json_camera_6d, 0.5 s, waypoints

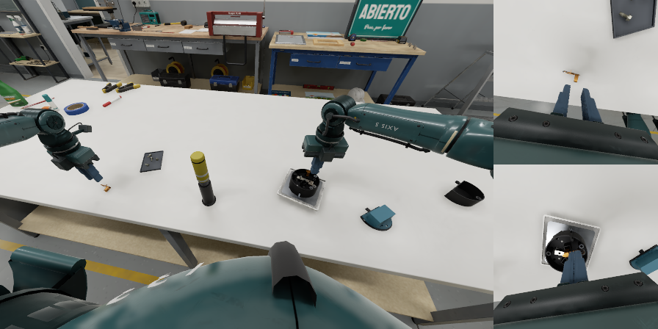R 222 16 576, 0 71 71, 100 4 -4, 0. L -507 40 584, -1 70 71, 96 19 -18, 22. Base. Camera 521, 0 -70 -71
{"right": {"position": [0.222, 0.016, 0.576], "rotation": [0.054, -0.707, 0.705, 0.999, 0.039, -0.037], "gripper": 0.000}, "left": {"position": [-0.507, 0.040, 0.584], "rotation": [0.265, -0.684, 0.680, 0.964, 0.193, -0.182], "gripper": 0.022}, "base": [0.000, 0.000, 0.000]}

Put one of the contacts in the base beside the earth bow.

{"right": {"position": [0.221, 0.022, 0.582], "rotation": [0.050, -0.707, 0.705, 0.999, 0.043, -0.028], "gripper": 0.000}, "left": {"position": [-0.507, 0.041, 0.585], "rotation": [0.266, -0.684, 0.680, 0.964, 0.193, -0.182], "gripper": 0.022}, "base": [0.000, 0.000, 0.000]}
